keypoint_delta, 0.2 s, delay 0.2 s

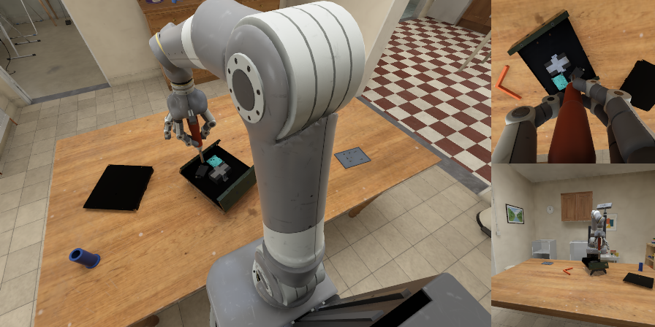R -169 487 503, 0 100 0, -96 0 -28, 18, tips 0 -23 175, 30 8 177, 0 19 177, -30 94 176. Base. Camera 775, 0 79 62, 100 0 0

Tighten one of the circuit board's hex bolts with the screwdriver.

R557502552487500500518500502t500525489i500486493m500477490r500500500 B500500500
